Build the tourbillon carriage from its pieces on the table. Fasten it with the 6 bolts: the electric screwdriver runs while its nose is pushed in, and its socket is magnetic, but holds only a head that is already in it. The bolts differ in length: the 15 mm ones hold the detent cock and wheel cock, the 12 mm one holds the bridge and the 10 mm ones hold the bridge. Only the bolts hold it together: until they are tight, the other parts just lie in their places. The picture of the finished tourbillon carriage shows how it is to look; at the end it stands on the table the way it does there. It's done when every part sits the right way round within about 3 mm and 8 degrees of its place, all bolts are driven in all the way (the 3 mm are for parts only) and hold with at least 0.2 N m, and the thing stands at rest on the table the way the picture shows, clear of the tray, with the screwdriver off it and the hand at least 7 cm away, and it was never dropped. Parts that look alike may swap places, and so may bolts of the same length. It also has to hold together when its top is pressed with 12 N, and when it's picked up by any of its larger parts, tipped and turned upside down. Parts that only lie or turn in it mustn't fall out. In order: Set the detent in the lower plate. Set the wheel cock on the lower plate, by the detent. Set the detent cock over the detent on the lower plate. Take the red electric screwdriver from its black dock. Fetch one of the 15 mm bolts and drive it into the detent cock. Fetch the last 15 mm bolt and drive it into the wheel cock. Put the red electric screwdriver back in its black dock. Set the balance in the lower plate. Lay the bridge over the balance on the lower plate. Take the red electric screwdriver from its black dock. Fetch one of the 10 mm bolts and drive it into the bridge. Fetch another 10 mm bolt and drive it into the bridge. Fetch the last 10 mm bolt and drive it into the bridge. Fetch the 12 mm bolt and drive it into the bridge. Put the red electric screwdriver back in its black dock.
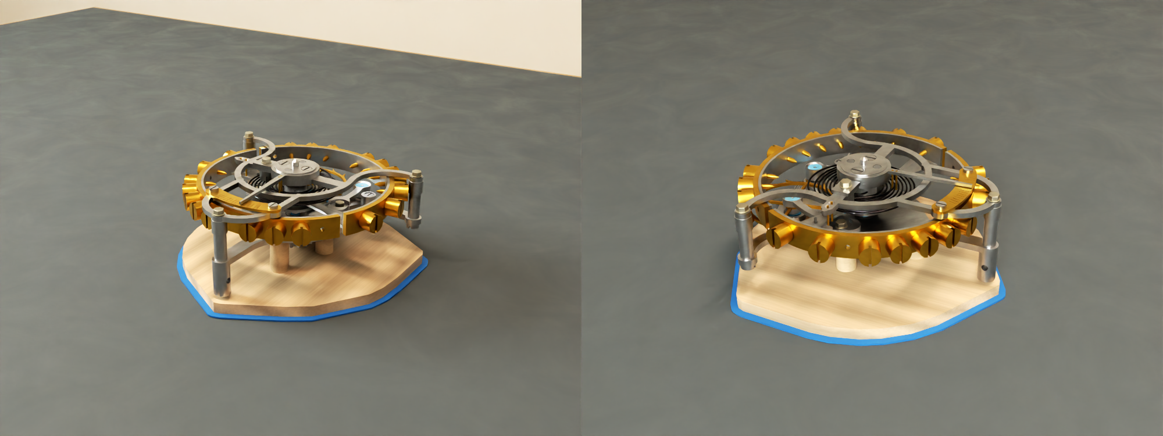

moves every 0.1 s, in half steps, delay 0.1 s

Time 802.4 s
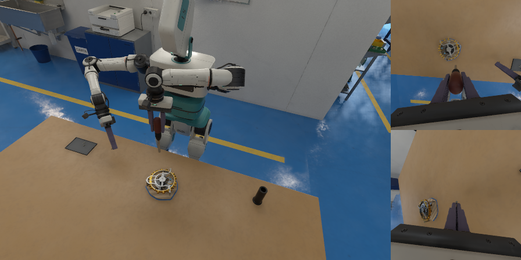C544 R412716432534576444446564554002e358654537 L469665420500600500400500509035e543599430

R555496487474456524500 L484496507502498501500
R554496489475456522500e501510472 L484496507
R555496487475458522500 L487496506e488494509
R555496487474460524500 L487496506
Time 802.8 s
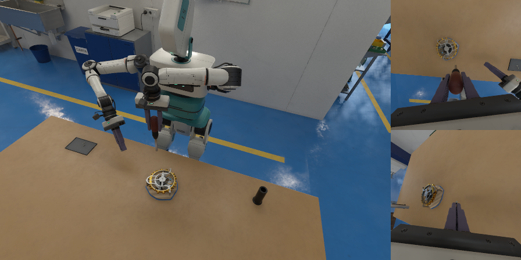C544 R423715430539572443424560524002e358656533 L466665421500600501400500508035e540599430

R556496490471460524500 L487496506
R556496490472458523500 L490500505
R554496489472460523500 L491500504
R553496486471462524500 L491500504
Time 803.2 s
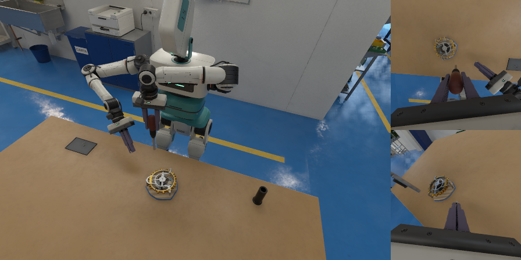C544 R437714427546567442412544481002e360661524 L463664422500600501400500508035e537598431

R557496488468462525500 L491502504
R556496490468462525500 L493502503
R556496490472466523500 L496504502
R559496487473470521500 L499506502
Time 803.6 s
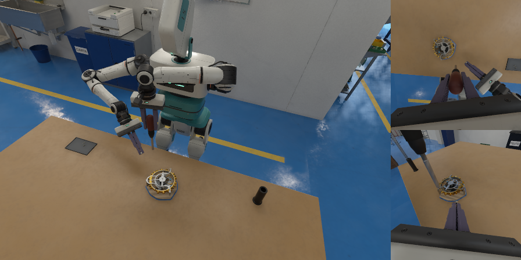C544 R447714425550563440415521451002e362664519 L461665423500600501400500508035e536598431

R554498489479476515500 L499508502
R542498493487486510500e513510468 L500506500
R524498496492494505500 L500504500
L500502500
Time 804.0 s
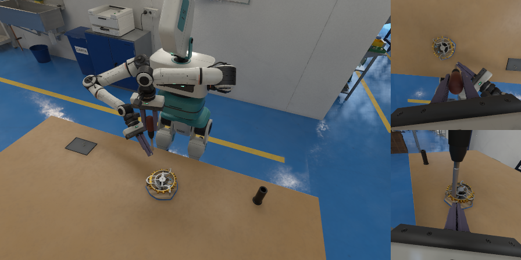C544 R460713422553560440424501435002e365668510 L461667423500600501400500508035e536599431

R500498500 L500502500
hold
hold
hold
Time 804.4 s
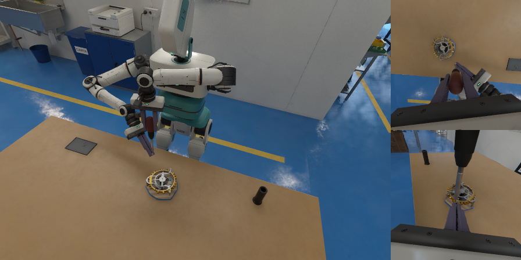C544 R460713422553559439424501434002e365668510 L461668423500600501400500508035e536599431

L500500500
hold
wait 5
R500500500500498500500
hold
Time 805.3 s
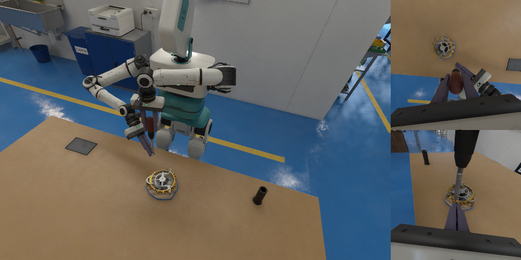C544 R460713422553559440425501434002e365668510 L461668423500600501400500508035e536599431

hold
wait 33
L500500500
L500506496
L500512493
